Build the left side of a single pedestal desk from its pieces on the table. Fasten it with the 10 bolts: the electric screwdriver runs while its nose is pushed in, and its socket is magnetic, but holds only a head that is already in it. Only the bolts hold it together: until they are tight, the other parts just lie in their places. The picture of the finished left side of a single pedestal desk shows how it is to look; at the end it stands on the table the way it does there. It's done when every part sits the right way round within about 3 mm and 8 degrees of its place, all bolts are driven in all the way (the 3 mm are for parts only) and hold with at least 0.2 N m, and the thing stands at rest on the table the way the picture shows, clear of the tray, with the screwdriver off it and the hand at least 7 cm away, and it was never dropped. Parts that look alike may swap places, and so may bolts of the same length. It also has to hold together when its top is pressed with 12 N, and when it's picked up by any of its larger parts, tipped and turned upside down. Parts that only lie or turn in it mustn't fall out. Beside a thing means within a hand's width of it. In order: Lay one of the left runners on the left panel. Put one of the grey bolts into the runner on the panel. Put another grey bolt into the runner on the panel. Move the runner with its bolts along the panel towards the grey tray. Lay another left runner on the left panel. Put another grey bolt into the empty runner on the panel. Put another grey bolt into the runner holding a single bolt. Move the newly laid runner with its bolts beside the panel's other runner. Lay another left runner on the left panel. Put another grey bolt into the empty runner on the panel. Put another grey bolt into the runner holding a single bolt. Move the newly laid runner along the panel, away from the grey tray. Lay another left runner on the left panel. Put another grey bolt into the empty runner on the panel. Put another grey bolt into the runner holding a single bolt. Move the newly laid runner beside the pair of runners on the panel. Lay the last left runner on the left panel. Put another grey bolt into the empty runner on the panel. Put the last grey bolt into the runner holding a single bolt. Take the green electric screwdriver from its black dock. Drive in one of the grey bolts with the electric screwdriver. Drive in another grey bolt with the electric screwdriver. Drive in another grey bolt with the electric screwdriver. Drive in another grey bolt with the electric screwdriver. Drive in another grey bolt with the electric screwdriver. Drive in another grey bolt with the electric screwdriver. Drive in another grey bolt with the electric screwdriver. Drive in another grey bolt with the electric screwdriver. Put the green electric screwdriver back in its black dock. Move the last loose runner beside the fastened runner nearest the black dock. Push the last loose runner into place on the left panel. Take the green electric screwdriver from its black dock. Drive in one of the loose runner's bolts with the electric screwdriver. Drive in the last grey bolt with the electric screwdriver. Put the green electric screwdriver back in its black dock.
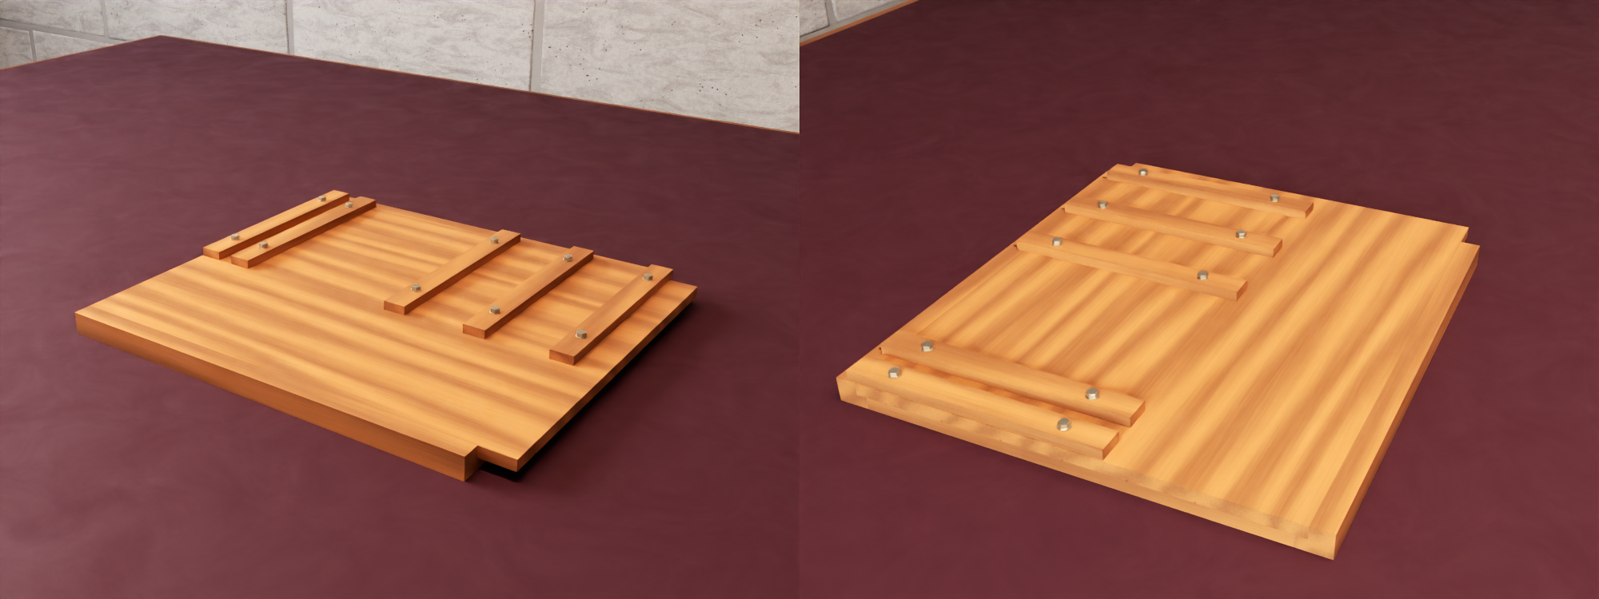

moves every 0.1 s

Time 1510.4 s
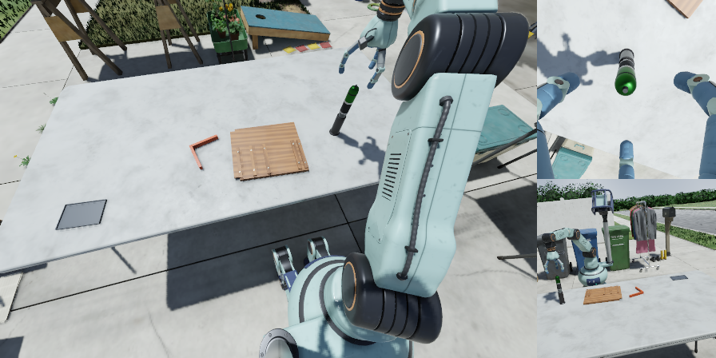C562 R575593397500600500477500597103t500440647i551530648m448530647e558538312 E486562

R500518500501500500500t500528498i465480496m535480496
R500525500t500524496i471483494m529483494
R499529500t500527492i472484488m528484488
R499532500t500487501i518510502m482510502
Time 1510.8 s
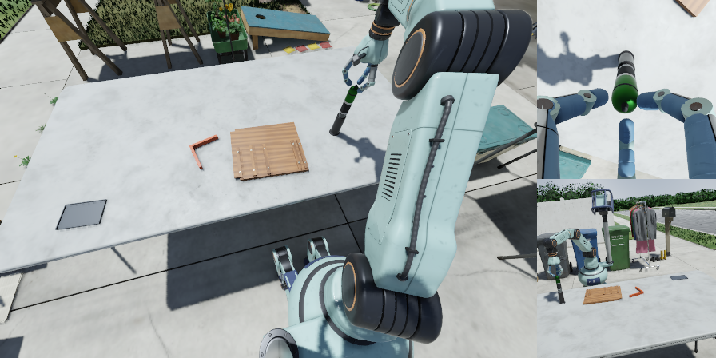C562 R575604397500600501477499597027t500473642i516509640m484509640e558537311 E486562

R500534501
R500533501i526515505m474515505
R500528500i510506501m490506501
R500523500i503502500m497502500
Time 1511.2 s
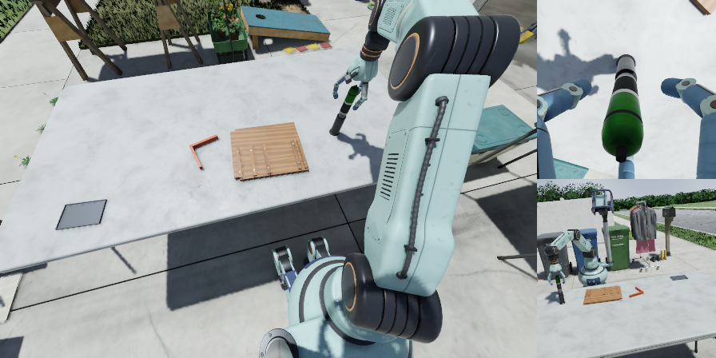C562 R575618397500600501477499597084t500450646i543525647m457525647e558539312 E486562

R500518500
R500513501
R500509501
R500508500
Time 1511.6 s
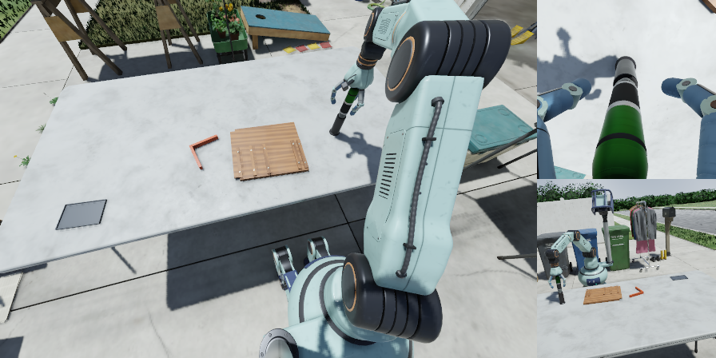C562 R575623397500600501477499597084t500450646i543525647m457525647e558540314 E486562

R500506499
R500504500
R500504500
R500504500
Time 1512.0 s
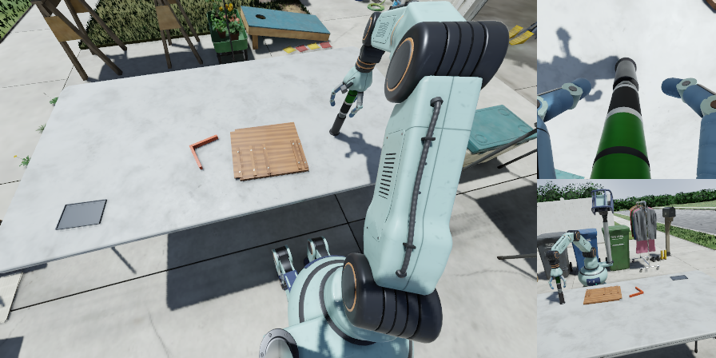C562 R575626397500600501477499597084t500450646i543525647m457525647e558541314 E486562

R500504500
R500504500
R500504500
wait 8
Rt500505500i496498500m504498500
hold
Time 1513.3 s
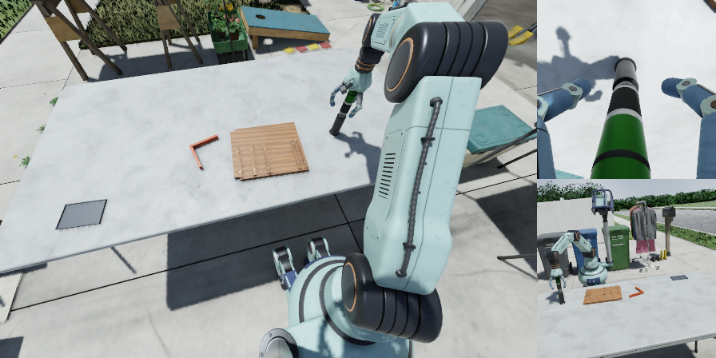C562 R575626397500600501477499597083t500451646i543525647m457525647e558541314 E486562

Rt500505500i496498500m504497500
Rt500505500i496497500m504497500
Rt500505500i496497500m504497500
Rt500505500i495497500m505498500
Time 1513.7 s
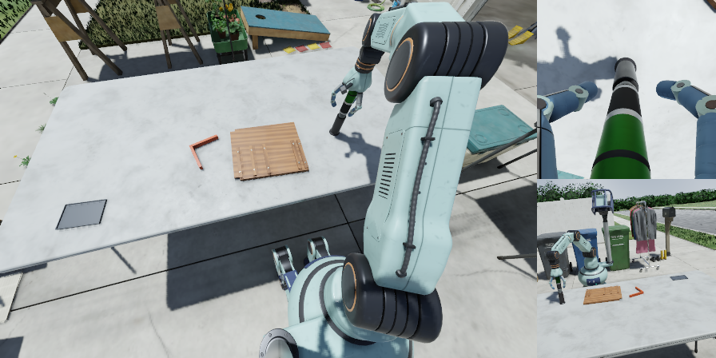C562 R575626397500600501477499597070t500458646i538521647m462521647e558541314 E486562

Rt500505500i495498500m505498500
Rt500505500i495497500m505497500
Rt500505500i495497500m505497500
Rt500505500i495497500m505497500
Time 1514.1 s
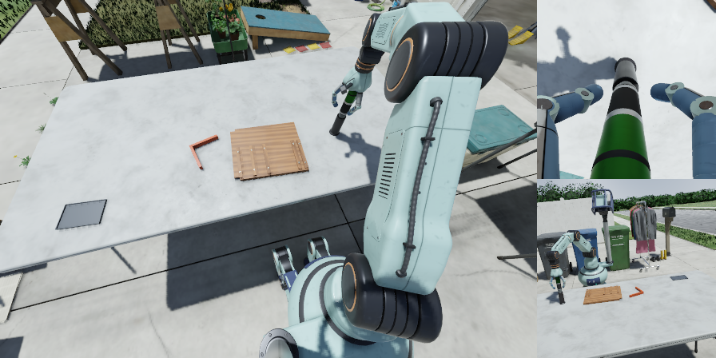C562 R575626397500600501477499597057t500464646i532518647m468519647e558541314 E486562

Rt500505500i495497500m505497500
Rt500505500i495497500m505497500
Rt500505500i495497500m505497500
Rt500505500i495497500m505497500
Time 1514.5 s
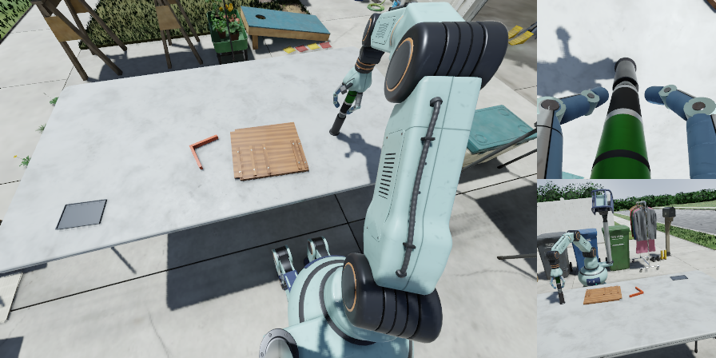C562 R575626397500600501477499597044t500470646i526515647m474515647e558541314 E486562

Rt500505501i495497500m505497500
Rt500505500i495497499m505497499
Rt500505500i495497500m505497500
R500504500t500500499i495497500m505497500
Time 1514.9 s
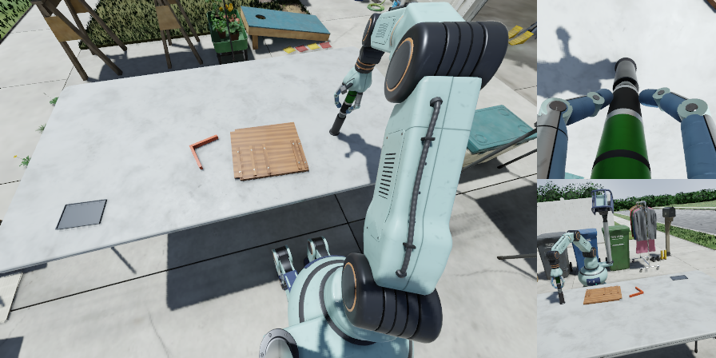C562 R575626397500600501477499597032t500475647i520512647m479512647e558541314 E486562

Ri496498500m500500499
Rt500509497i491495496m509495496
R500504500500500501500t500521491i479488487m522487487
Rt500530485i468482476m533481477
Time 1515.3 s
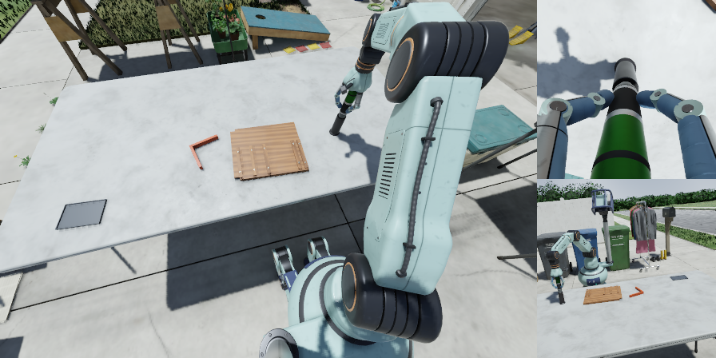C562 R575626397500600501477499597028t500476646i518510646m481511646e558541314 E486562

Rt500531483i467481474m535480474
hold
Rm534479474
hold
hold
hold
Rm533479474
hold
hold
hold
hold
Rt500529484
Rm533478475
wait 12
Rm533478474
hold
hold
hold
hold
Ri468480474
hold
Rm532477474
hold
hold
hold
hold
hold
R500498500
R500491500
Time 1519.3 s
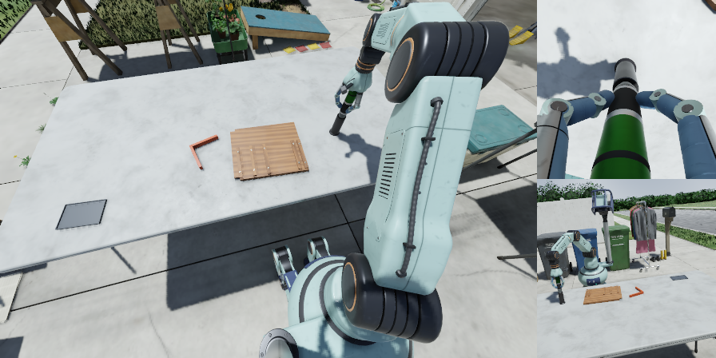C562 R575626397500600501477499597027t500477646i517510646m481511646e558541314 E486562

R500477500
R500462500
R500455499
R500455499
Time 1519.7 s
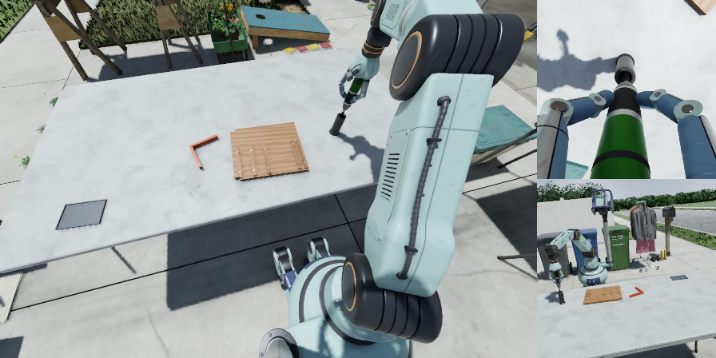C562 R575612397500600501477499597027t500477646i517510646m481511646e558538312 E486562

R495461494
R488469488
R478481478499500500500
R469493469
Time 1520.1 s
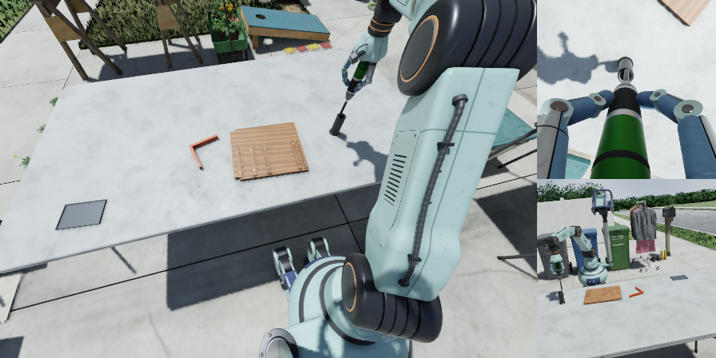C562 R570599392500600501477499597027t500477646i517510646m481511646e555531305 E486562

R466502464499500500500
R465509463
R465514464
R465516465
